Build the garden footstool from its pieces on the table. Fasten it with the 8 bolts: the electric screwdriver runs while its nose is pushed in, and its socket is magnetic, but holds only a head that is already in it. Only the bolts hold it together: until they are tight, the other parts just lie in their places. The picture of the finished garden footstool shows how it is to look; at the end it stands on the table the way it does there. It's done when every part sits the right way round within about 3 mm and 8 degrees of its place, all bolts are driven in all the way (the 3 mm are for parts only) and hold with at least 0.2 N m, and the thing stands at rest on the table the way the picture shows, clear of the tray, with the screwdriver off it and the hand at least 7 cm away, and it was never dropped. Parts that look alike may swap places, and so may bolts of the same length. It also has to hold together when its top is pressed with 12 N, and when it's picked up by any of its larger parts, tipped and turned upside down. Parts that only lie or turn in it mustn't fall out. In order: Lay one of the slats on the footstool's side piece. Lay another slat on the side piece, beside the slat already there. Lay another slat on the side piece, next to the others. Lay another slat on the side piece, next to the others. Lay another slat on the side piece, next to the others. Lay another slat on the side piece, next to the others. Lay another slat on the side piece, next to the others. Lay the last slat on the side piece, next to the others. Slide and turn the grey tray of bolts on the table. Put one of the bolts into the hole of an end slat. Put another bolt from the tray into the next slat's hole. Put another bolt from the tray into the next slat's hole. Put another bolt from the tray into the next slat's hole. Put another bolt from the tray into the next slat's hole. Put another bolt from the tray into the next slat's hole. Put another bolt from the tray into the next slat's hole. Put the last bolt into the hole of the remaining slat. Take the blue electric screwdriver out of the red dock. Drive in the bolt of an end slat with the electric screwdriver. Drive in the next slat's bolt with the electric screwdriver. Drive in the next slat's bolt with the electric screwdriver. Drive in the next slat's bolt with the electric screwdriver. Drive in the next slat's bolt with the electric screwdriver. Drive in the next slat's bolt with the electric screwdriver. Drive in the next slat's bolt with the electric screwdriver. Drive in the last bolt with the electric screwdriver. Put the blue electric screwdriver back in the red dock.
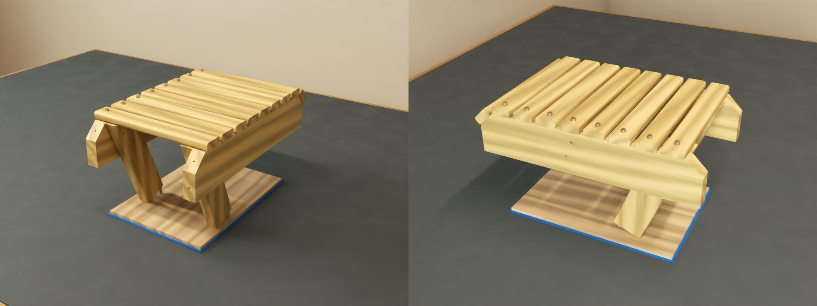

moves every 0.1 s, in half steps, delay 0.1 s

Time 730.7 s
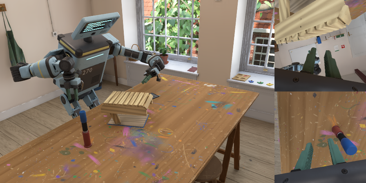C523 R400647574500600500597500475035e325606588 L507657654451531418566452442020e513645771

L526526534498466491500
L523530537502468488500
L519530538507468487500
L517530536509470486500
L514526533511474484500
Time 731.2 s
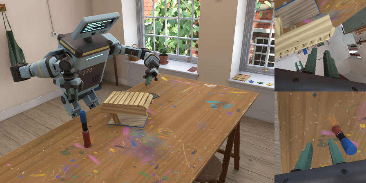C523 R400647574500600500597500475035e325606588 L512665664482539410574445461016e511639789

L512526531515478485504e503444527
L508526530515482487500
L506526530515482487497
L506528530519482486500
L510526531522482484500
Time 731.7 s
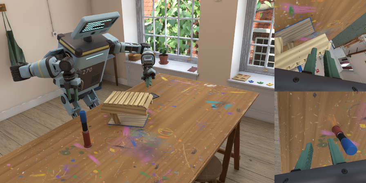C523 R400647574500600500597500475035e325605588 L514672673504554416572440465017e510632795

L508530532524482482500
L505528534526482481500
L505528534526484481500
L503530533528486483505
L502530533530488484500
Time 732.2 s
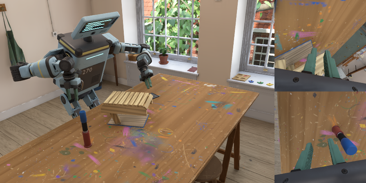C523 R400647574500600500597500475035e325605588 L515680682526570434567438460023e510634795

L500528533532490484500
L500526533532492484500
L498526530531492486500
L496526532533492486500
L494524529533494486500e512502462
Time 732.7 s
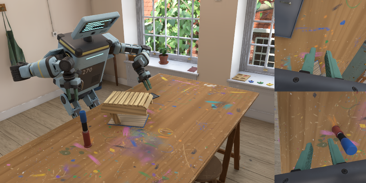C523 R400647574500600500597500475035e325605588 L515688691541582460562442447022e512637788

L494522527533496488503
L494522527535496489500
L494522529535496489495
L493520527535496491500
L493520525535498491500
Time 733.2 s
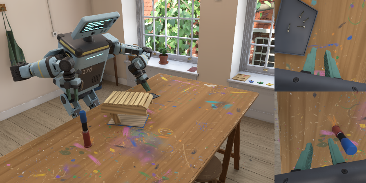C523 R400647574500600500597500475035e325605588 L513693698551585488559456432020e514638777

L491518525536498493500
L489516526536498493500e504504452
L489516526536500493500
L489516522536500495500
L487514522535500497500
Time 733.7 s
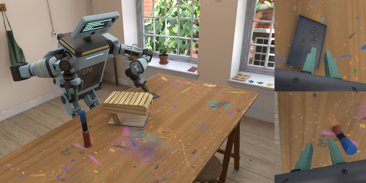C523 R400647574500600500597500475035e325605588 L510698705556581518557478421020e514641765

L488512520533500497500
L490516518533502497500e500492451
L493518517529500498500e504476448
L497516516523500498500e502480460
L499518514516500499500
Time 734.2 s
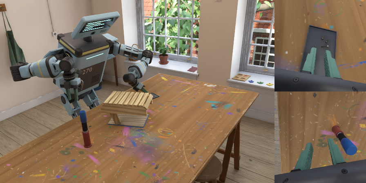C523 R400647574500600500597500475035e325605588 L508702710559572538556498417020e514639753

L502514511508500500500e499494485
L501512506
L502504500500500500500
hold
L500500500
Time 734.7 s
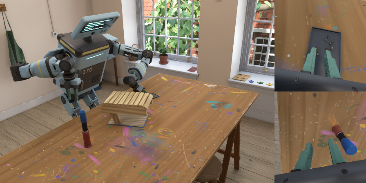C523 R400647574500600500597500475035e325605588 L508704711559571540556500417020e514638751

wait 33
L500500500500500500493
L502504502
L503510505
L505516505
L507520507
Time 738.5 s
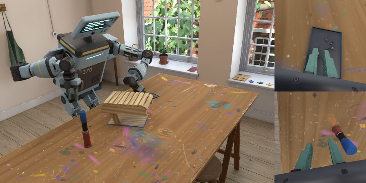C523 R400647574500600500597500475035e325605588 L509706712559571539556500417013e514639752

L507518507e500502500
L505516505
L502512502
L500510502
L500508500
